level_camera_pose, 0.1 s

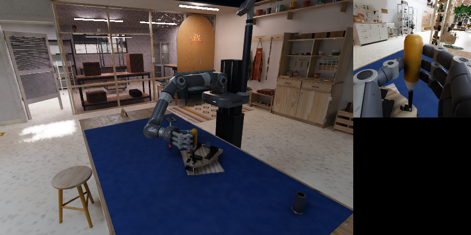R 79 465 971, 89 0 -46, -46 1 -89, 28, tips 0 -26 175, 30 26 178, 0 26 177, -30 26 178. Base. Camera 690, -1 33 94, 100 2 0
R520616493589500454454501411028t500500500i500500500m500500500r500500500 B500500500

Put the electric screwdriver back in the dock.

R520615492589500454454500411013t500523491i500488497m500487496r500487496
